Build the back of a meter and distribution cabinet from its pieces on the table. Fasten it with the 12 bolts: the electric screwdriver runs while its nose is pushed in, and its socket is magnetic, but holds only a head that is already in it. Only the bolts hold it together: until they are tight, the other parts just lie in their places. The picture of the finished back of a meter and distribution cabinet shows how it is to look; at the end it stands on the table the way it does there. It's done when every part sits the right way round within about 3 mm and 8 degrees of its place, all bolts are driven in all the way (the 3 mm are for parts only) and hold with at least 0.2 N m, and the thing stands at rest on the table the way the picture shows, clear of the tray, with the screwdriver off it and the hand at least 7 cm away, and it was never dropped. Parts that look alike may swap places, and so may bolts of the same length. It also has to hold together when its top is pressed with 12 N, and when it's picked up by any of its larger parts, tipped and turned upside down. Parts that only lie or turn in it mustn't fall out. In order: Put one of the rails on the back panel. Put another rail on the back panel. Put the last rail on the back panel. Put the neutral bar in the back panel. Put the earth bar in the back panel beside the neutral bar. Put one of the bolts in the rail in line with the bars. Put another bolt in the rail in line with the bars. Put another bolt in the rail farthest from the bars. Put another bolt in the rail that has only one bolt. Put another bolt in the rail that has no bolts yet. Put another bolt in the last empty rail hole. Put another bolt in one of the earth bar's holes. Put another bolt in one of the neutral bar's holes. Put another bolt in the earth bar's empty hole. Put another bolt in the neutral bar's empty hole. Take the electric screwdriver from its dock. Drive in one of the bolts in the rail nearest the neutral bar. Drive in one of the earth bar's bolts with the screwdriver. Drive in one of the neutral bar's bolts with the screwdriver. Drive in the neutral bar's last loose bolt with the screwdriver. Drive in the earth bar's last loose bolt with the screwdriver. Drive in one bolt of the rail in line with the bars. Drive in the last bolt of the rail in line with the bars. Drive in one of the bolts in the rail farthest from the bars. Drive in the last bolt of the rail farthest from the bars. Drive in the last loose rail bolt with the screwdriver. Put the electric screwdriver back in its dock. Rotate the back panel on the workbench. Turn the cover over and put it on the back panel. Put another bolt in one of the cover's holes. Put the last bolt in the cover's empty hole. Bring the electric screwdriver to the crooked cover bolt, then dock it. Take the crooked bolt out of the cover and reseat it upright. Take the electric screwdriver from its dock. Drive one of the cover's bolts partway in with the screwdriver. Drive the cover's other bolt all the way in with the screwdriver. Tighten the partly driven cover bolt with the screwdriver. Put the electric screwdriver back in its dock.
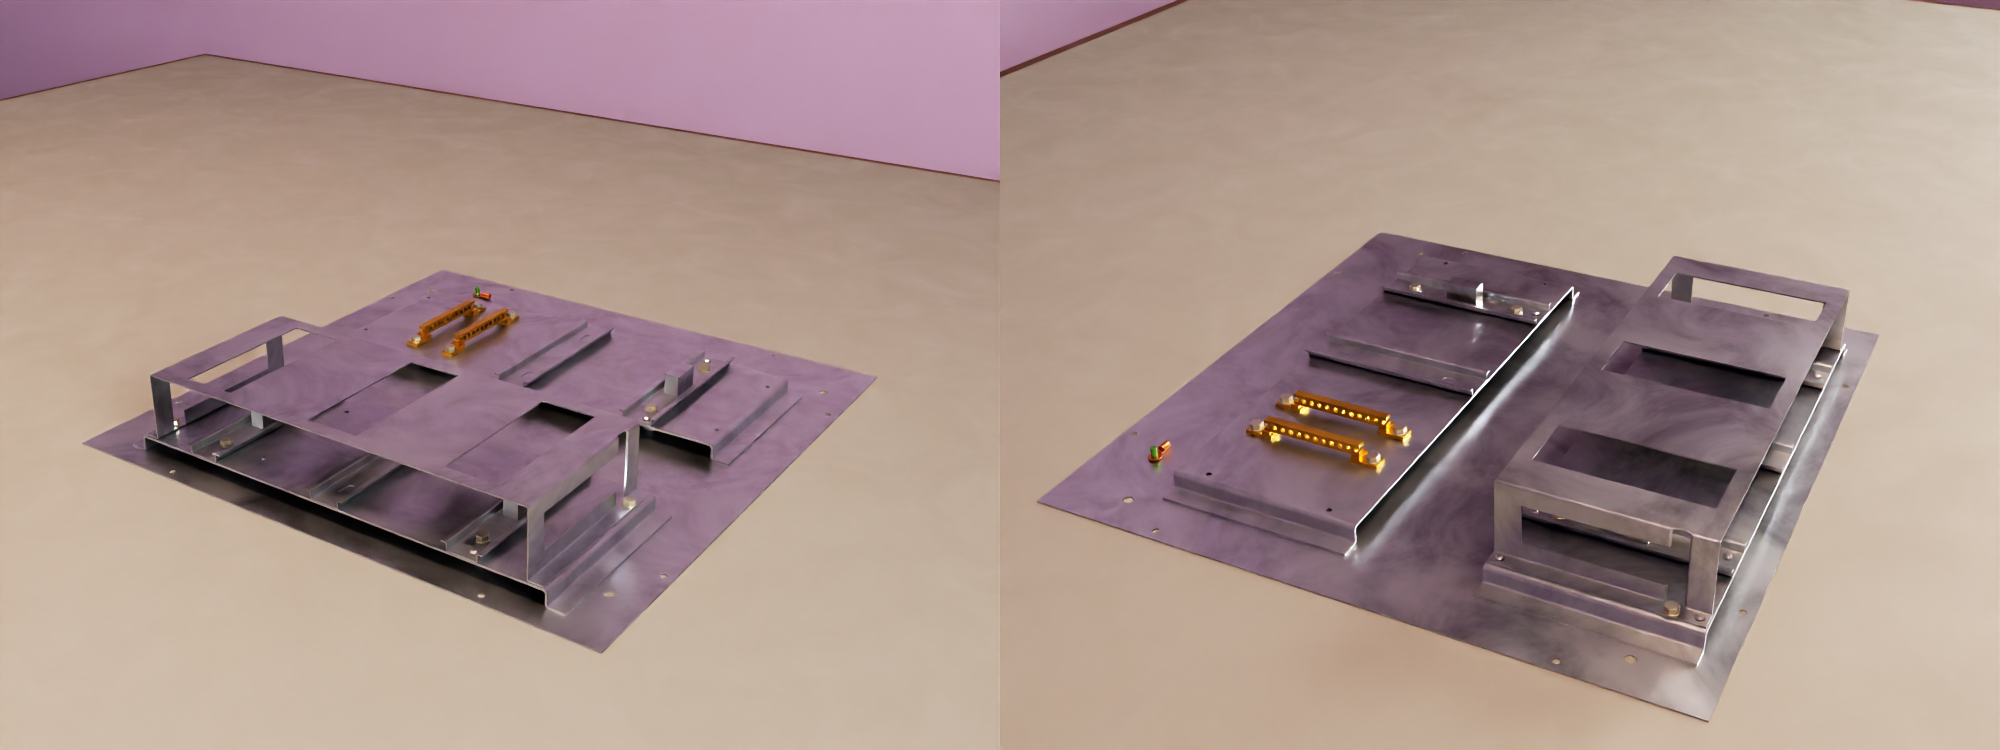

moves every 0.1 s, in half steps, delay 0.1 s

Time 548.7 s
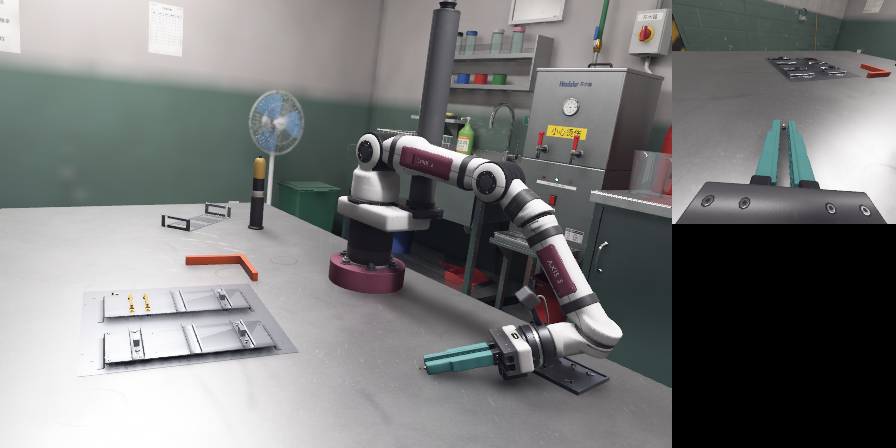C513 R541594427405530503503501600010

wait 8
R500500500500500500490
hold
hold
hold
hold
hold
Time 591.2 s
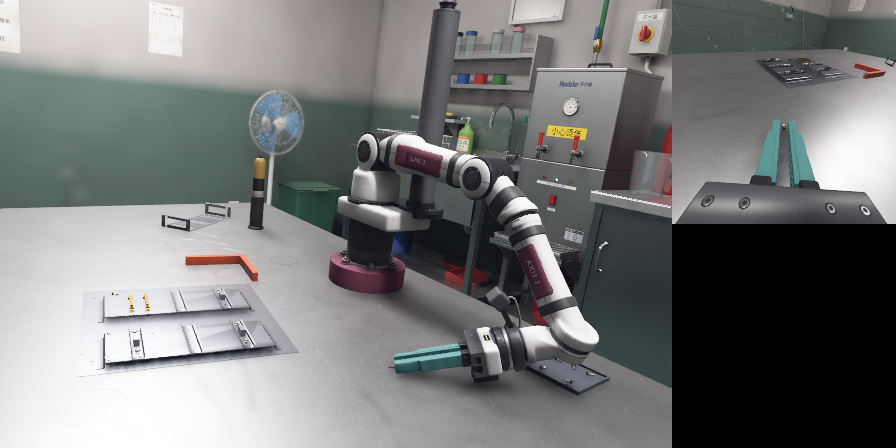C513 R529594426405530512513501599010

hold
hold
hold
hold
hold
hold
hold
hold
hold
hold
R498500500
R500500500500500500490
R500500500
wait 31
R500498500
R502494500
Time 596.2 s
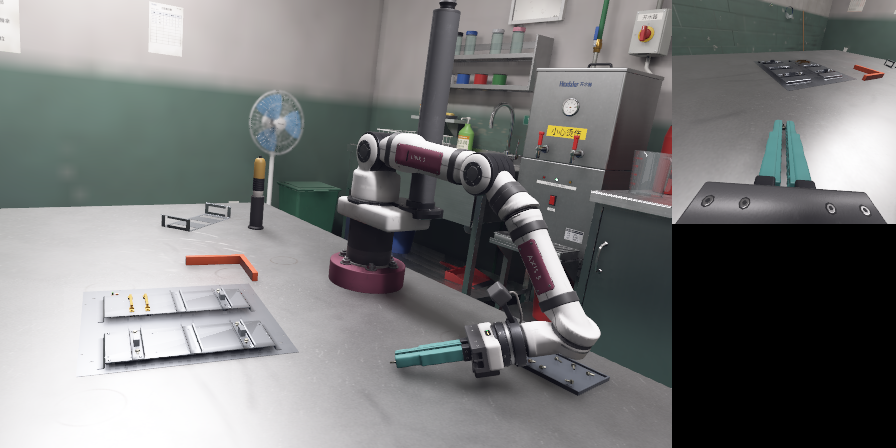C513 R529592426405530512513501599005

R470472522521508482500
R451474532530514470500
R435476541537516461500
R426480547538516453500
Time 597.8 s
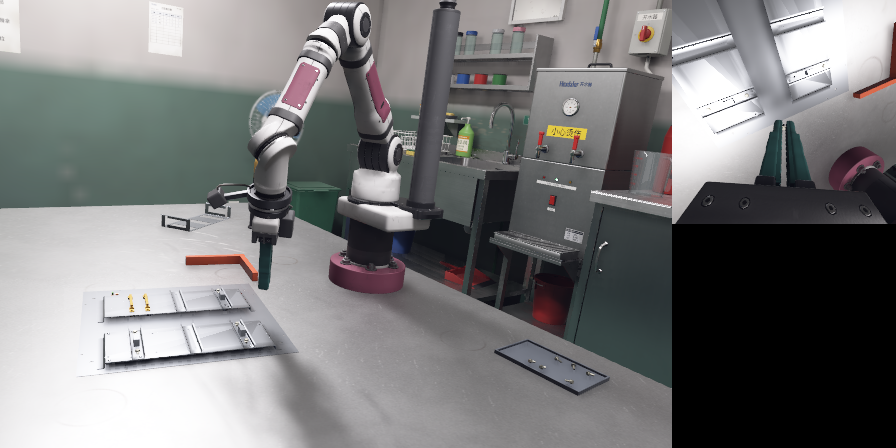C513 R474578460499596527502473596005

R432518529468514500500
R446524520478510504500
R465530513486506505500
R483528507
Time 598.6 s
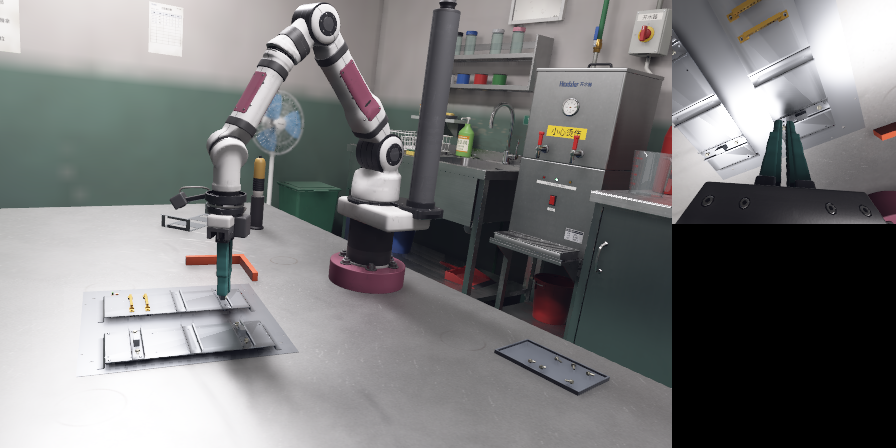C513 R457586466502600501512499599005

R500500500
hold
hold
hold
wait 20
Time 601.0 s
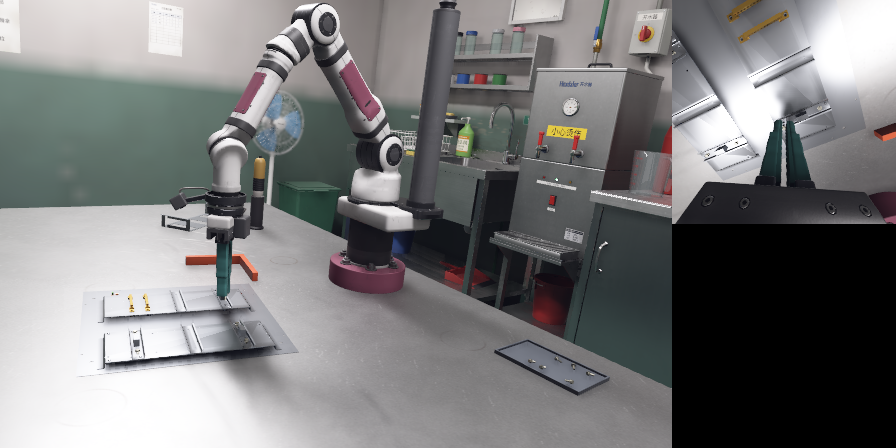C513 R457586466502600501512499599005

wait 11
R500504500
R500506500
R500508500498502498500
R500510500
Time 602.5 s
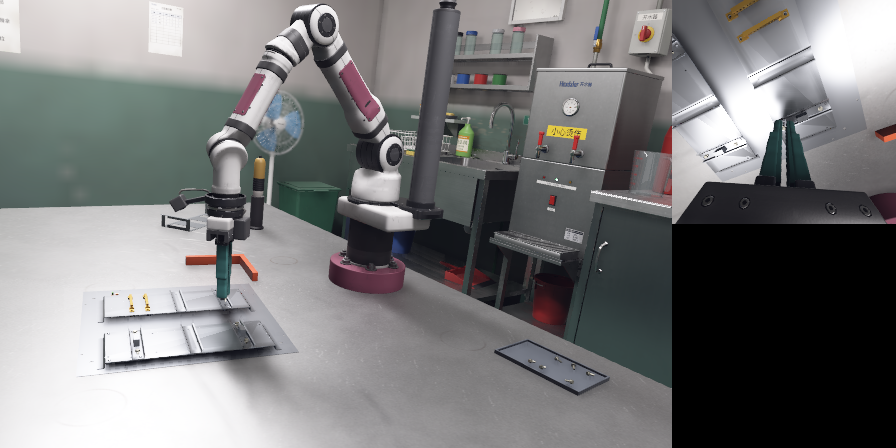C513 R457587466502600501512499599005

R500510500500500500500
R500506500
R500504500
hold
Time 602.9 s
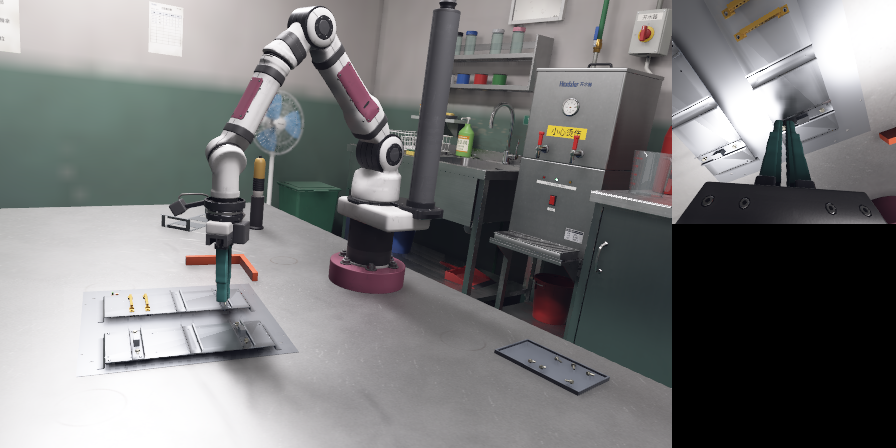C513 R457589466503600500513499599005

hold
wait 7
R500502500
R500504500
R500504500
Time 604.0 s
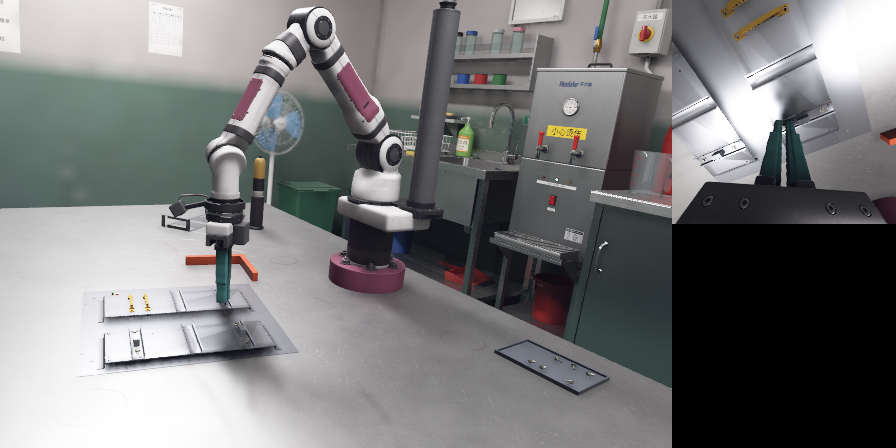C513 R457590466503600500513499599005

R500504500
R498504500
R498502500500508500500
R500502500500524500500
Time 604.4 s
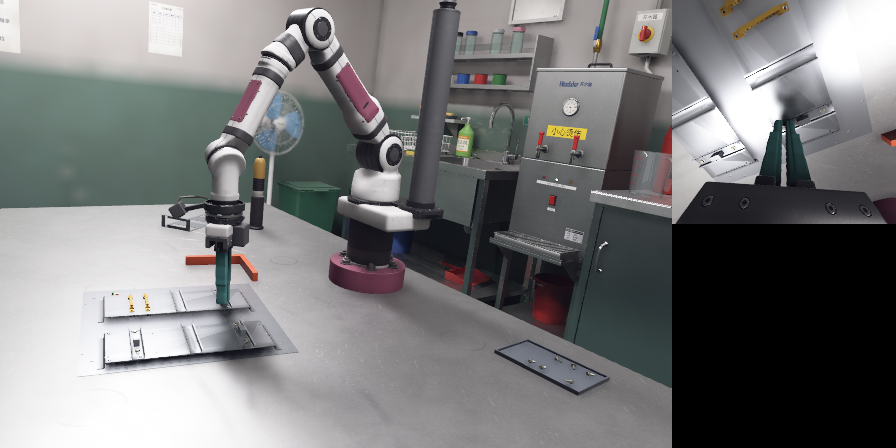C513 R457590466503600501514499599005

R502502500500534500500
R502502502500538500500
R500502502498538500500
R500502502500538500500
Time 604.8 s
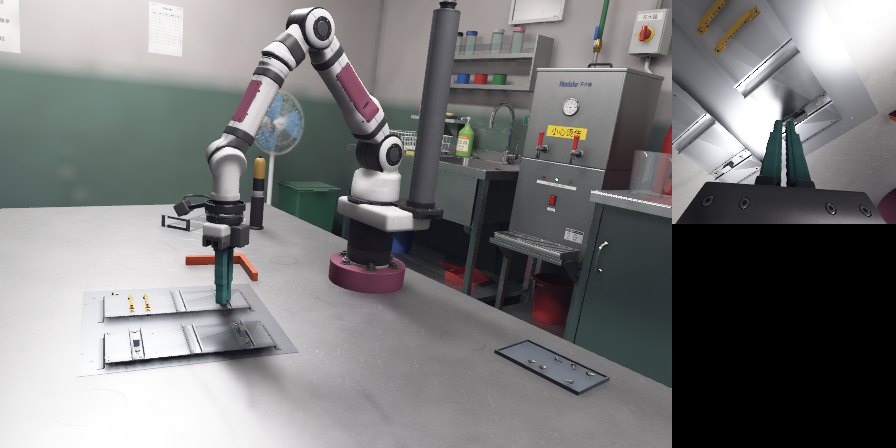C513 R457590466503600499538499593004

R500502502502538500500
R500502502500536500500
R500502502500536500500
R500502500500538500500
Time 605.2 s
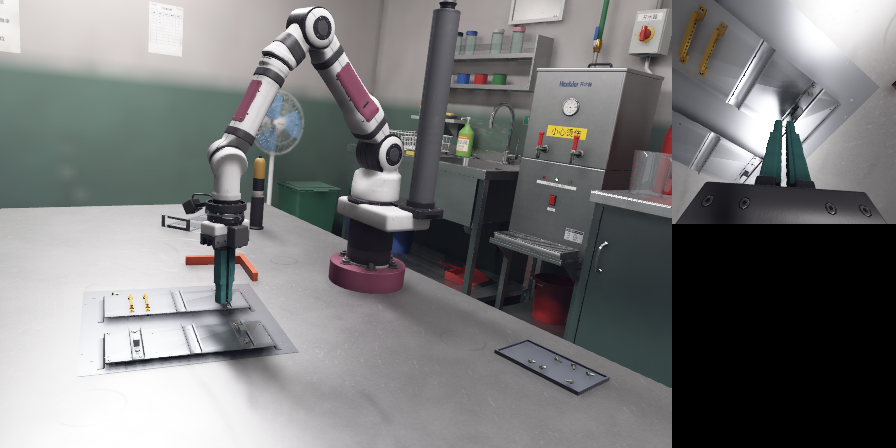C513 R457590466503600498562500579004

R500502500500538500500
R500502502500538500500
R500502502500538500500
R500502502500538500500
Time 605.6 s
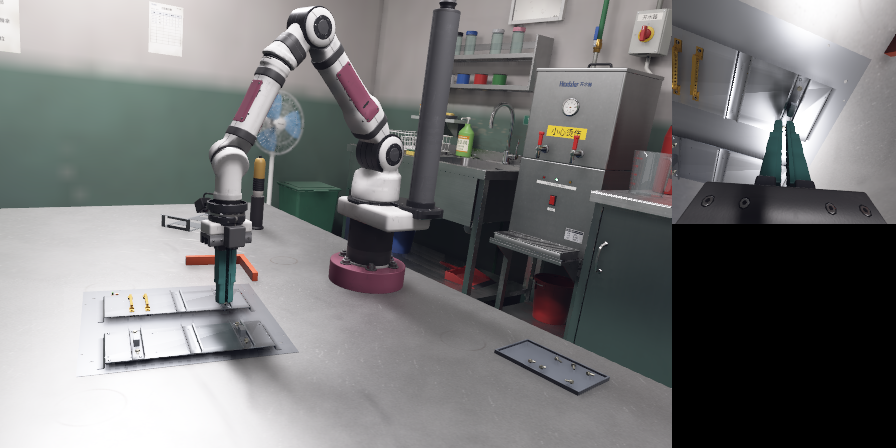C513 R457590466503600498581499558004

R502502502500538500500
R502502500502538500500
R502502500502538500500
R502502500500536500500
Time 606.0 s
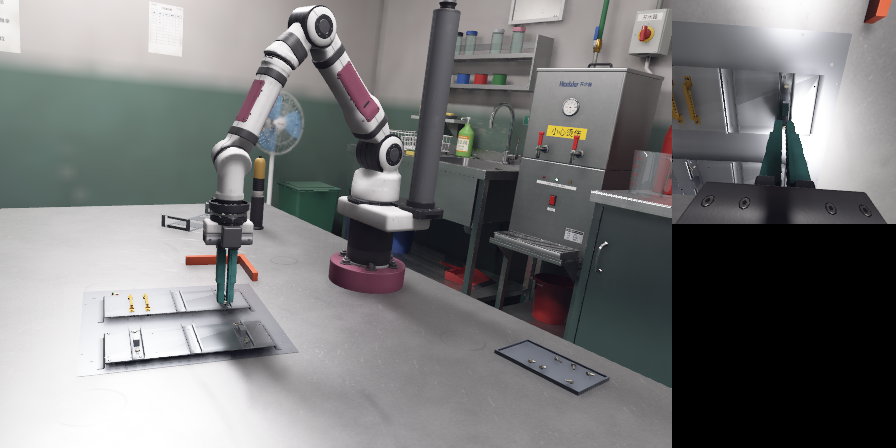C513 R457590466501600498595499533004

R502502500498536500500
R502502500500538498500
R502502500500538498500
R502502500500538500500
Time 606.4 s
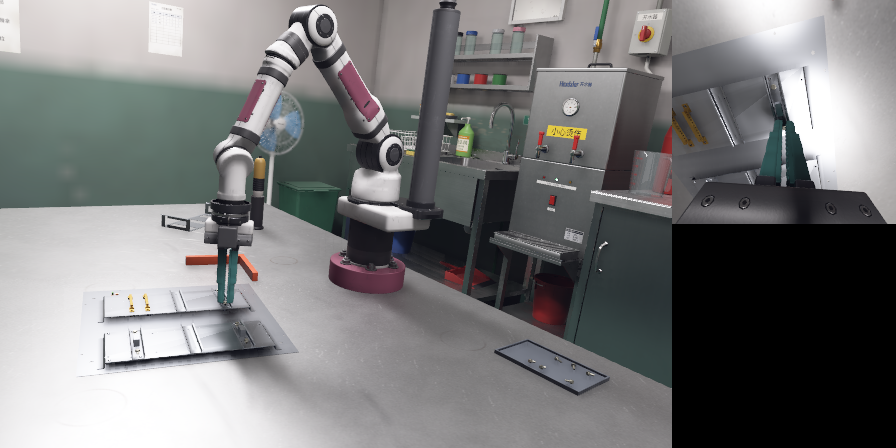C513 R457590465501600497600499509004

R502502500500538500500
R502502500500538498500
R502502500500530498500
R500502500500514500500
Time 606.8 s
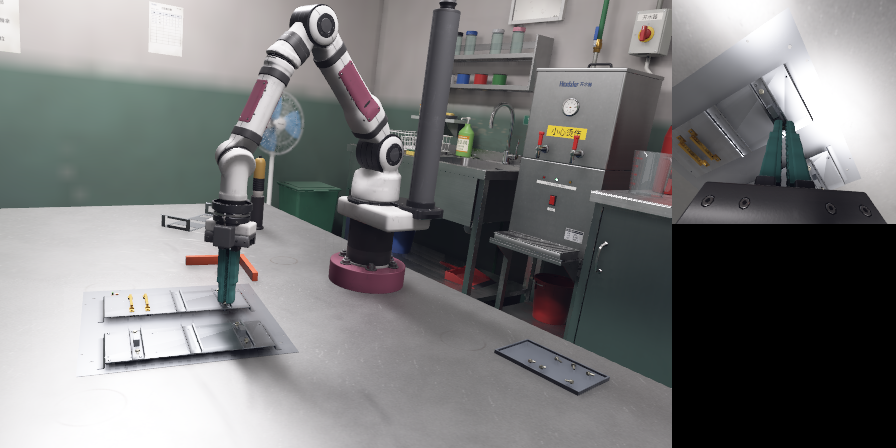C513 R457590465500600497597499478004

hold
hold
hold
hold
hold
hold
R500500500
R500498500500500500500
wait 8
R500500500
hold
hold
R500500500500500500514
R500500500500500500509
hold
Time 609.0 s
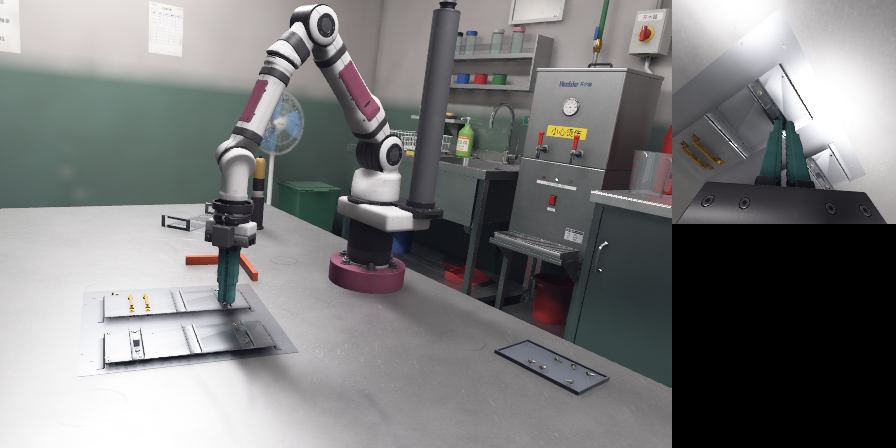C513 R457590465500600497597499474006

hold
hold
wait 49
R500498500
R500494500
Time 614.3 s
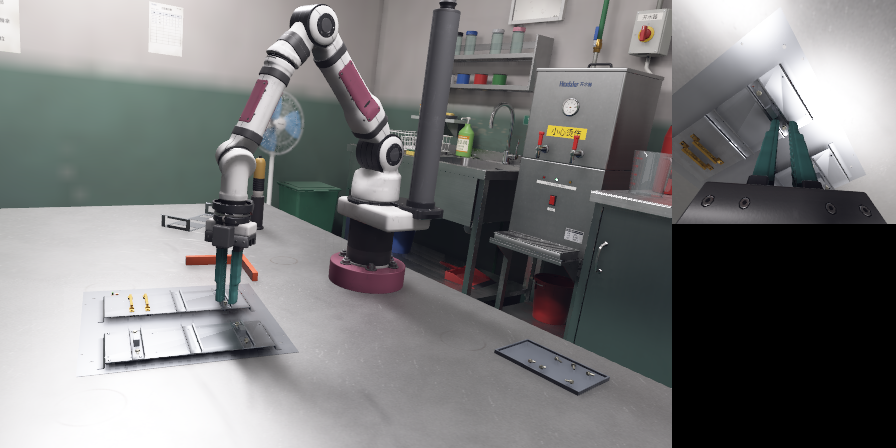C513 R457590465500600497597499474013

R500488500
R502478498
R506468496500502498500
R518466495502506494500
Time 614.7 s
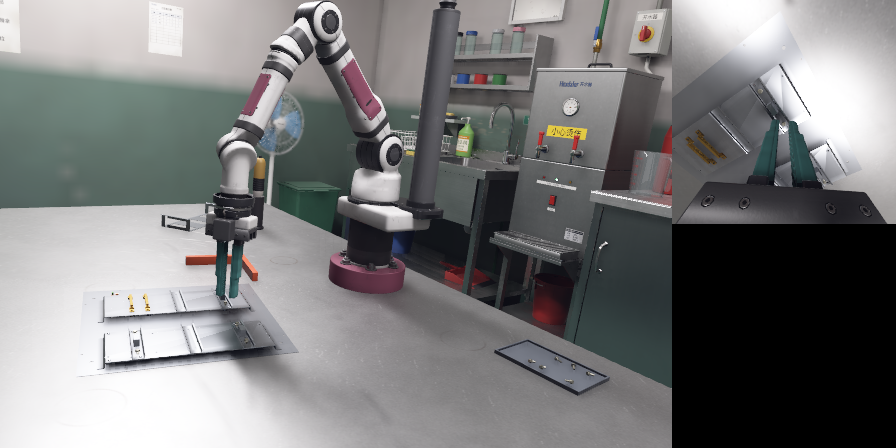C513 R457587465500600497597499474013

R537466493507510490500
R561468490509516487500
R579472488511520483500
R594478483514524477500
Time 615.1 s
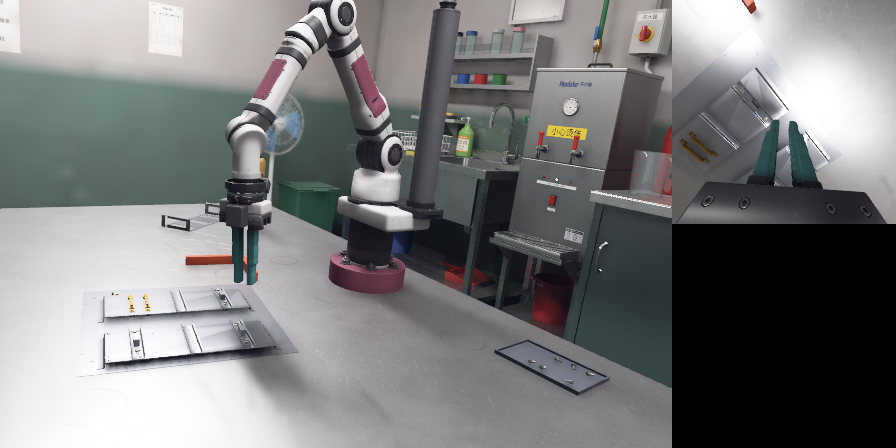C513 R467579463507600502593494465013

R600482479514526475500
R604486480514526475500
R608490480514526473503
R608494480514528473500
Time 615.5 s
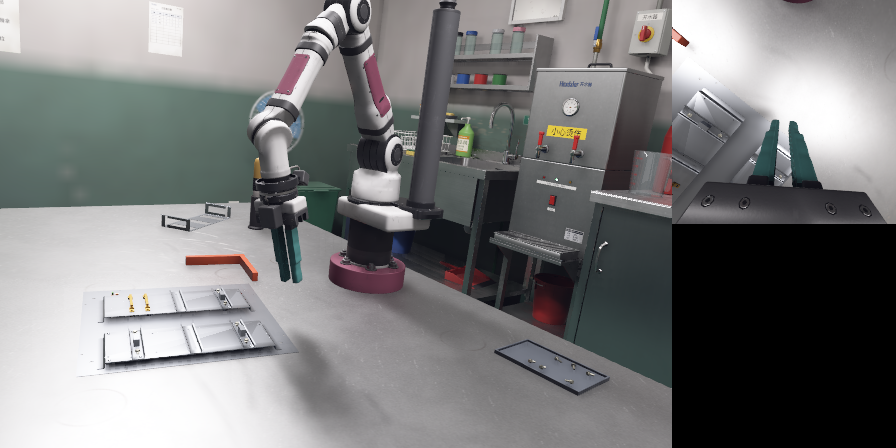C513 R485576460522597509585486449013

R610494478516528473500
R610492476516528473495
R608494474514528473500
R606500474514530473500
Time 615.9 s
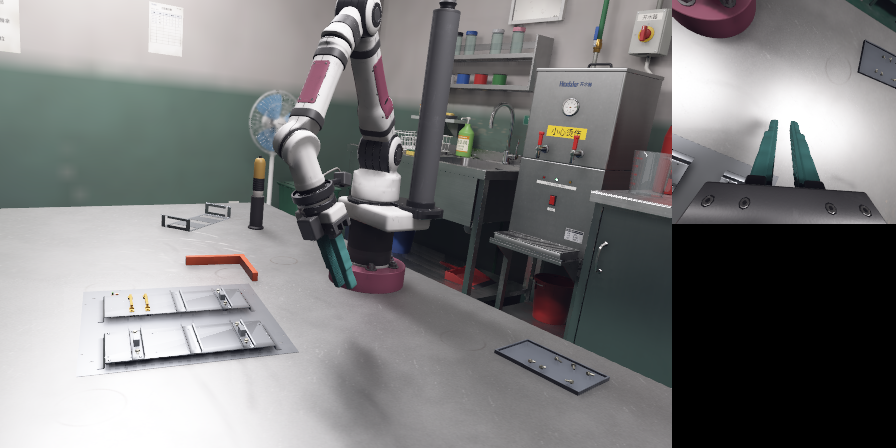C513 R509574455540590514569480431016

R606504476514530471500
R608502474514528473500
R608502472514528473500
R606506474514528473500
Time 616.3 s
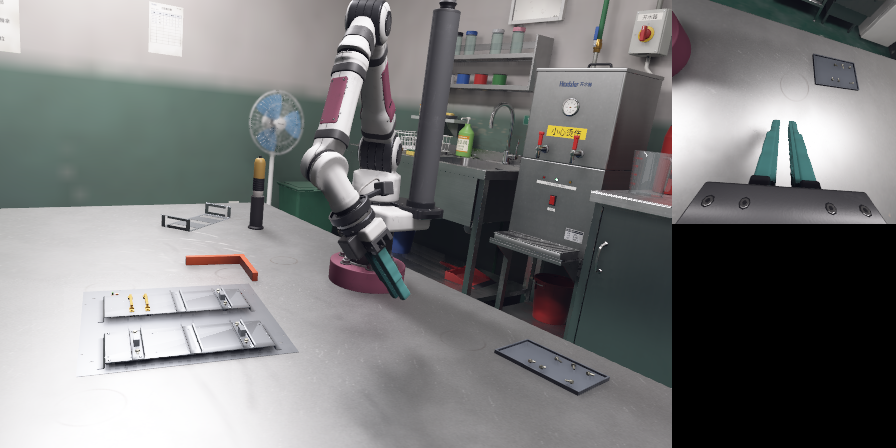C513 R535575449561578513547478415011

R604512478512528475503
R600512477512528477500
R598512477514528477500
R594514479514528477497
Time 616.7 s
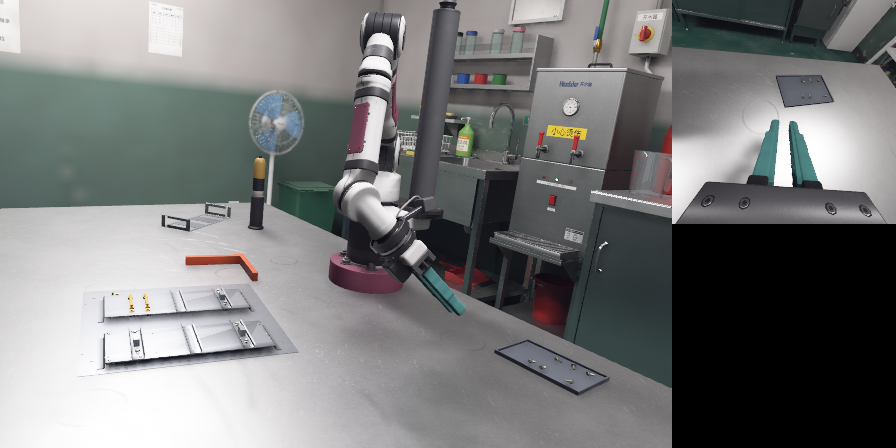C513 R557577445575566507526481405014

R592518479512528477500
R592518479512528477500
R594520479514528477500
R592524477514526477500
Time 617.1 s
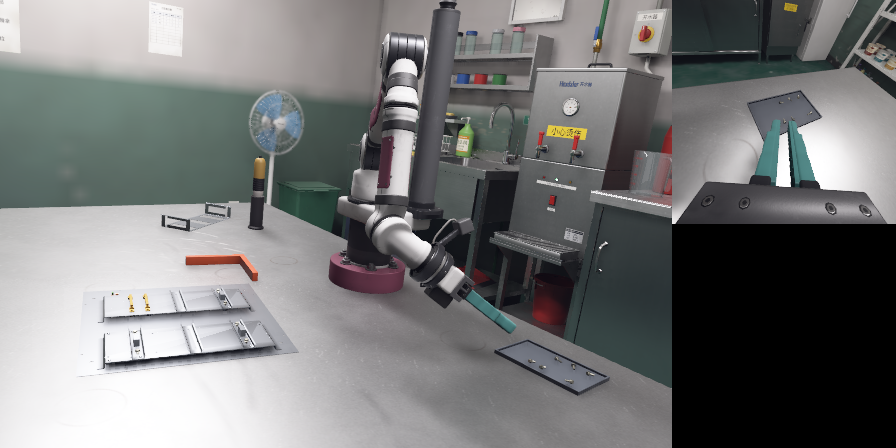C513 R578581440585552498504489401011

R588528476512526477500
R578530478509524481500
R564528481509518487500
R543520485505512490500
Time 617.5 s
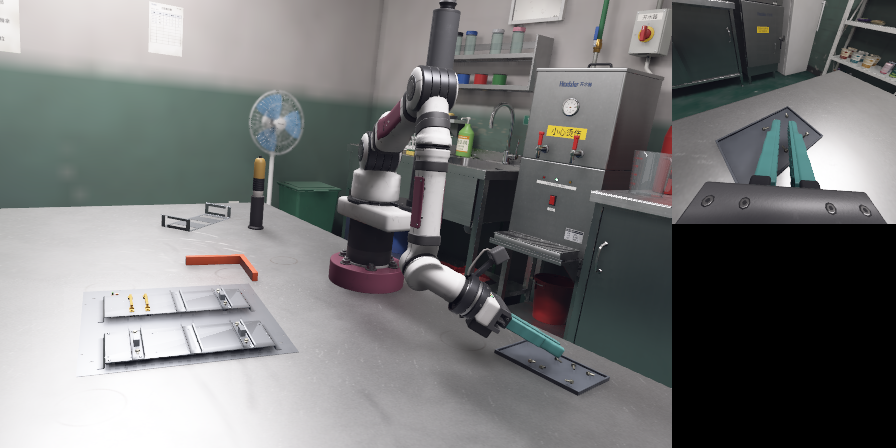C513 R595587436591541489488498401011

R527512490502508494500
R514506495
R506502498
R502502500
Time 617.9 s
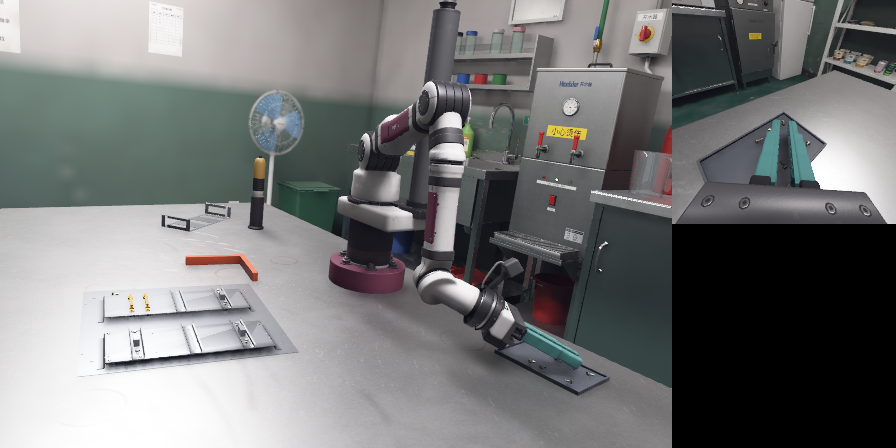C513 R602589434592537485483502402011

R500502500
hold
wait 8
R504502500500496500500
R508504499500492500500
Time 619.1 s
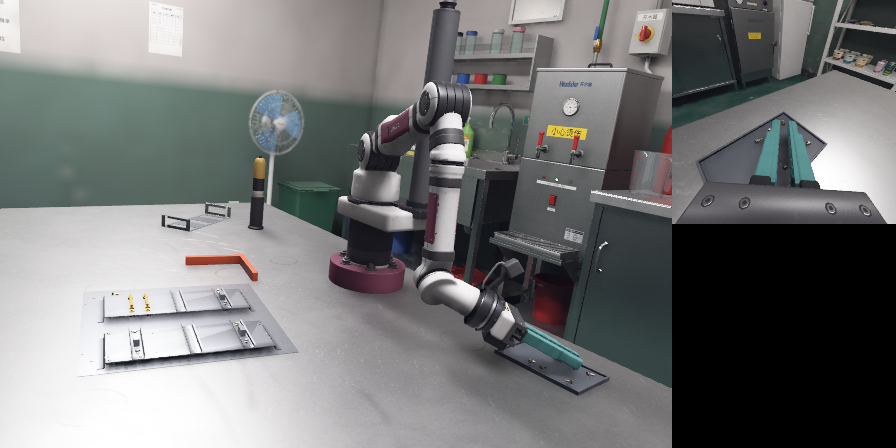C513 R602590434592537485483502401011

R512508497500490500500
R514510497500486500500
R516510497498486500500
R514510497498488500500
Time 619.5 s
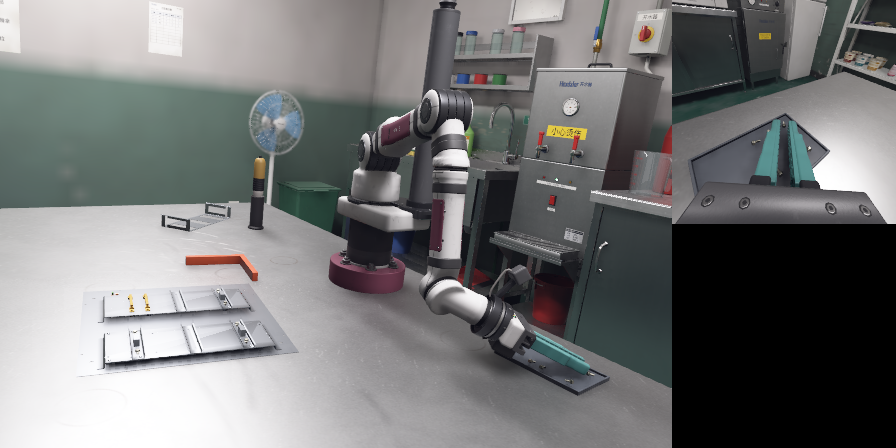C513 R604591433593537492491502400011

R510506499
R506504500500498502500
R504502498
R502502498500500500500
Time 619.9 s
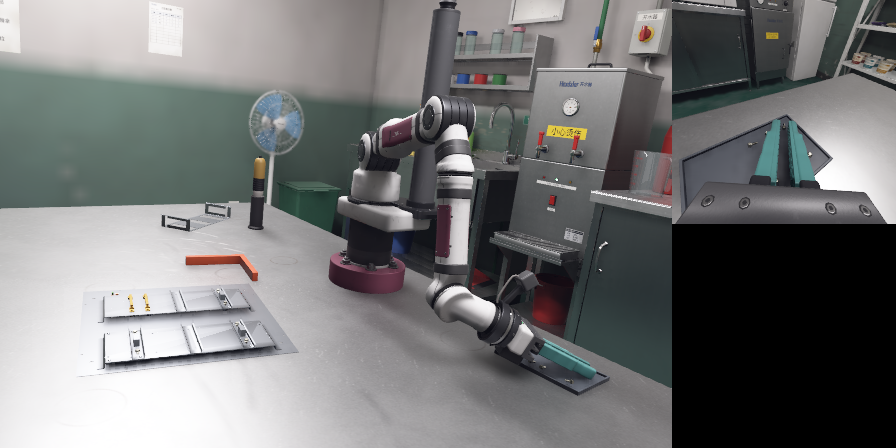C513 R607593433593537497497501400011

R502502500
hold
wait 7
R500500502
R500496502
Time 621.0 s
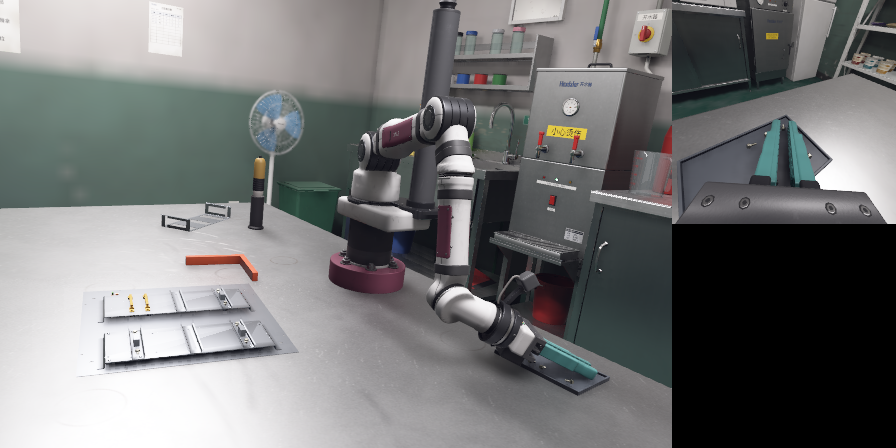C513 R607593433593537497496501400011

hold
hold
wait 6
R498502500
hold
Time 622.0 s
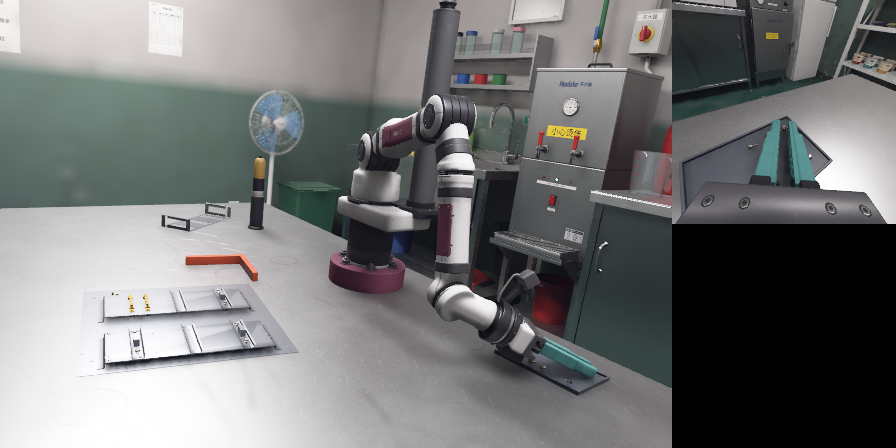C513 R607592433593537497496501400011

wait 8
R500500500500500500489
hold
hold
hold
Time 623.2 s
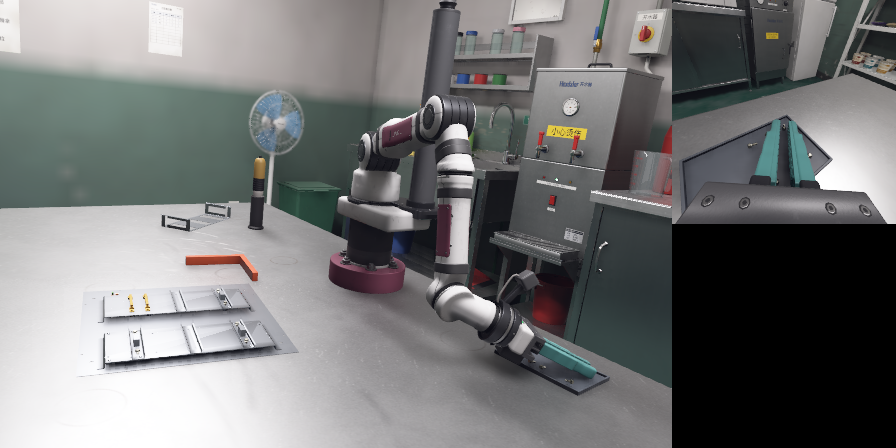C513 R607593433593537497496501400010

hold
hold
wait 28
R500496498
R498492498
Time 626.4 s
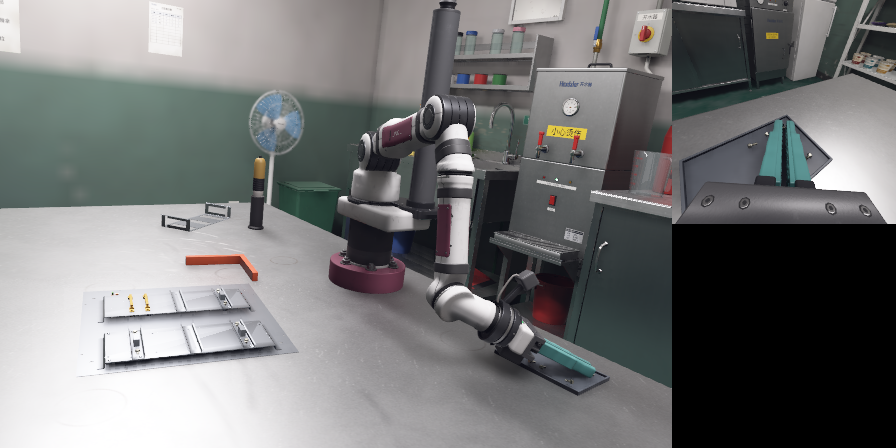C513 R607593433593537497496501400005

R496484500
R492476499498500500500
R478472500490498501500
R462472505482494501500
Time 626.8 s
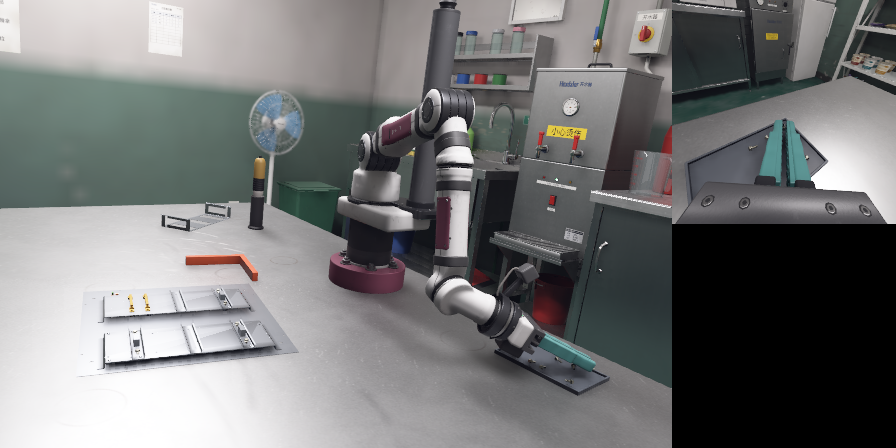C513 R606589433593537497496500400005

R441472512472488502500
R423476516462484503500
R411480515456482505500
R405484511453480507500
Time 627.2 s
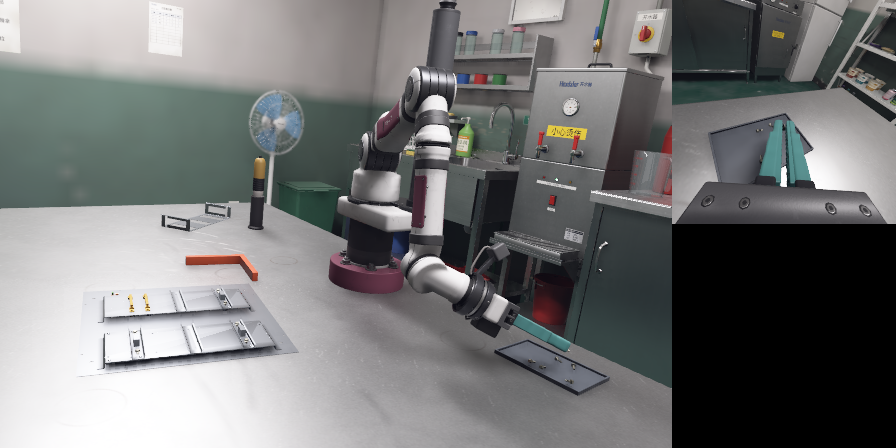C513 R593583435592538495503479402005

R405488513453478509500
R405492515453478511500
R405494515453480511500
R404494517453480511500
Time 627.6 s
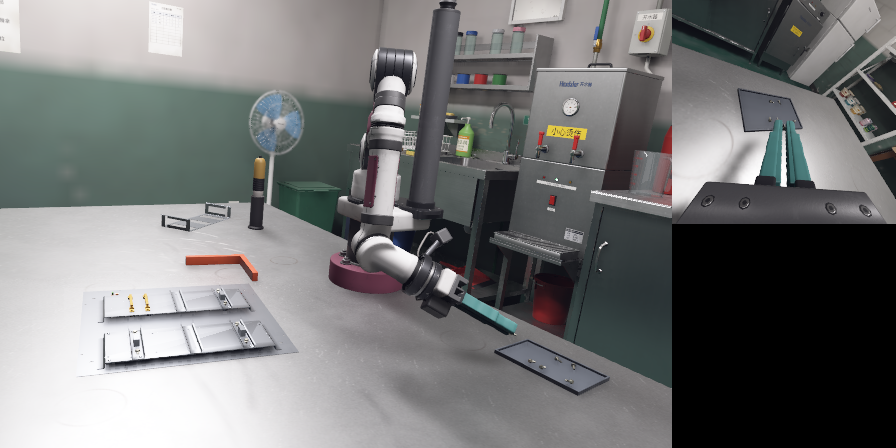C513 R572580437591541493518447417005

R404492517453478513500
R402492517455478517500
R402494517457478517500
R401498515457478517500
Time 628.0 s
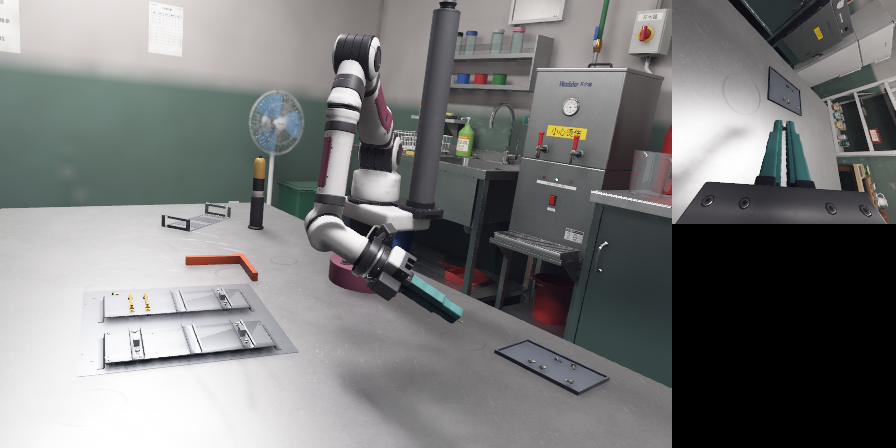C513 R551577440588547490534424444005

R401500515458476519500
R402498517460476521500
R400496517460476521500
R397496516462476523500
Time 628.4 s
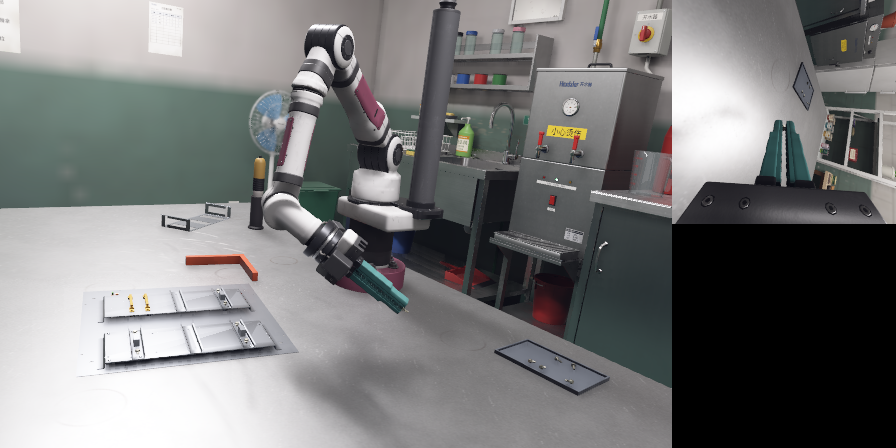C513 R530576443583555488551417477004

R397496516464476523500
R398498519466474524500
R400500517468474526500
R400500517468474528500
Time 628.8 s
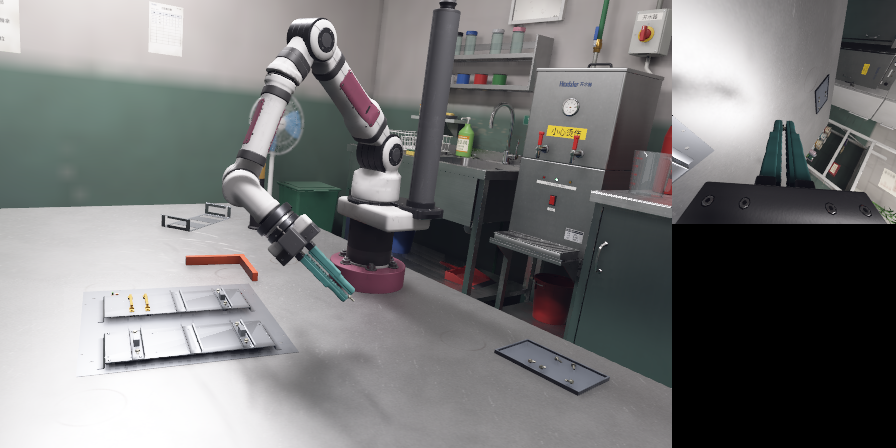C513 R508574447576564485565425510004

R400502517472474528500
R401502515474474528500
R401502515476472528500
R399500515478472528500
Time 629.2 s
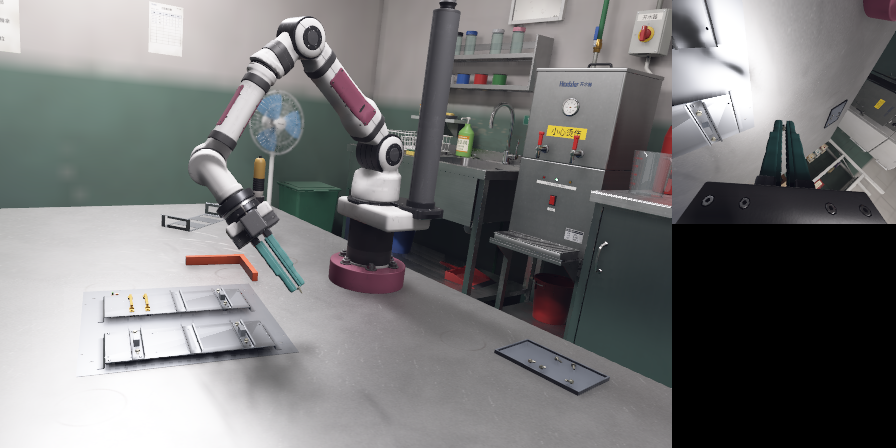C513 R487574451565574483573444538004

R398502517480472529500
R397504516482470529500
R395506516486470529500
R393506514488472529500
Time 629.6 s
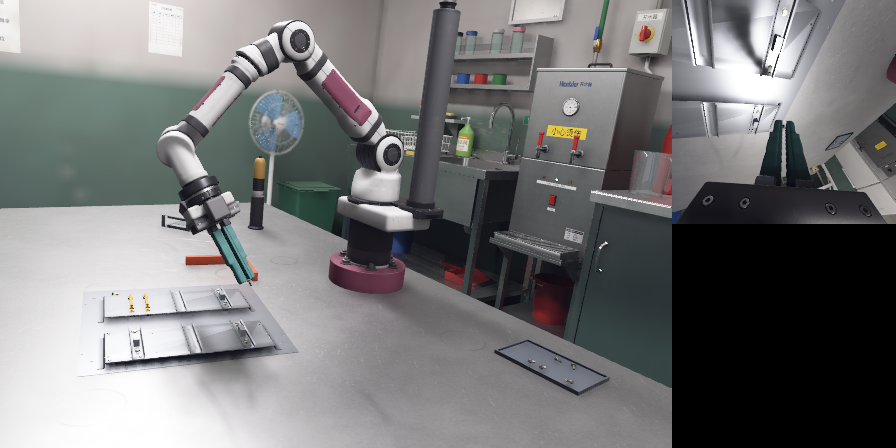C513 R466574455553583483572466561004

R393506516488472529500
R394504518492470529500
R396506520494470530500
R398510519496470528500
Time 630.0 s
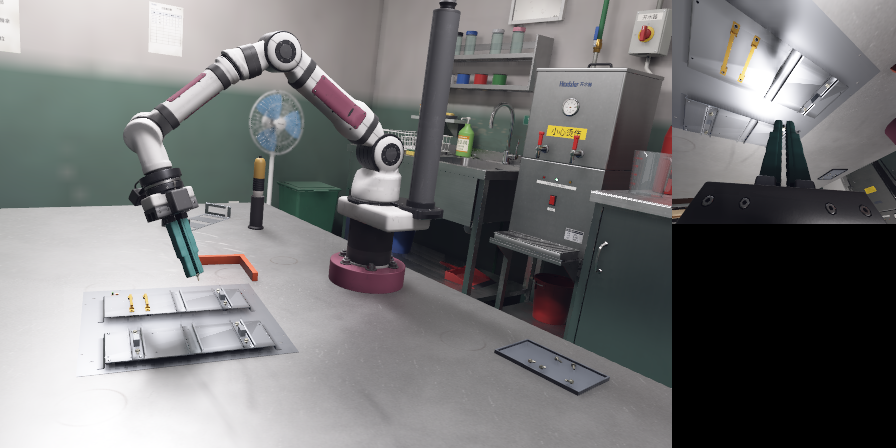C513 R443575459539591486561486578004

R402514517500472526500
R409518515502474524500
R427524515503478520500
R447530512501484516500
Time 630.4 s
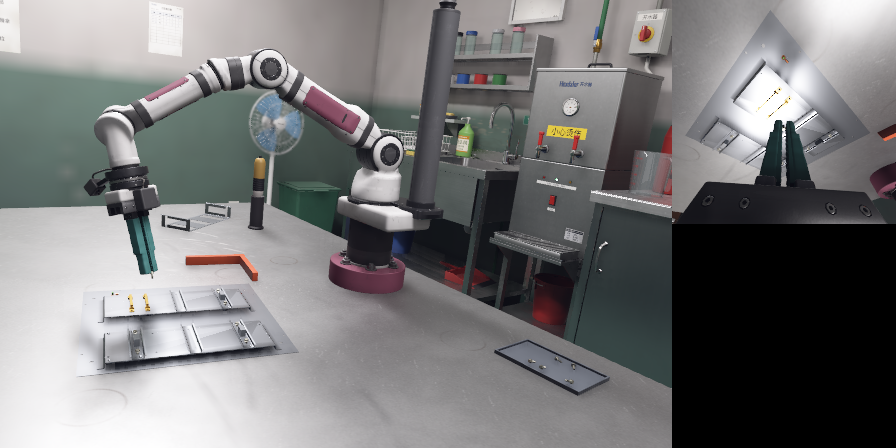C513 R423579463525596492544496590004

R469530508
R486528503500498504500
R496520500
R498512500
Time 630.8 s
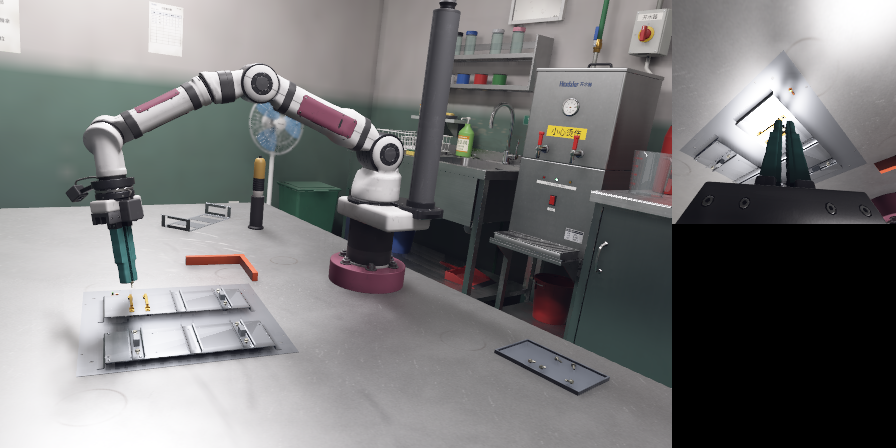C513 R415585465519598494538499592004

hold
hold
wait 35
R500500500502500502500
R498504500502500506500
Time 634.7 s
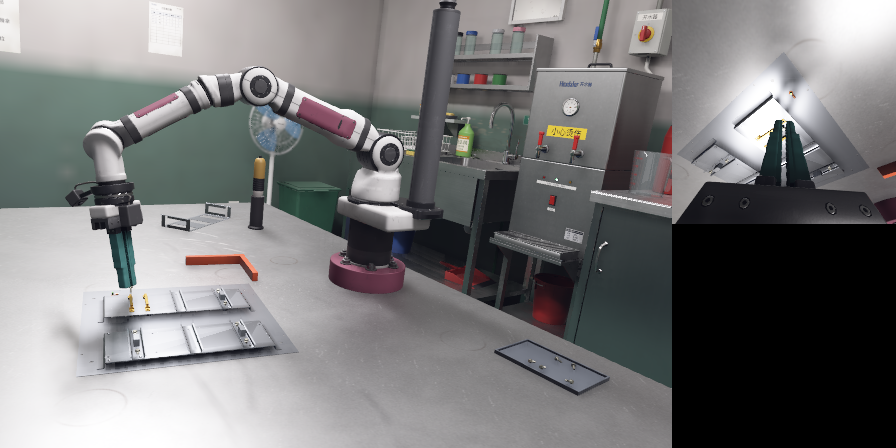C513 R415586465518598494538499592004

R498506498502498506500
R498508498502498506500
R500508500502500504500
R500506500
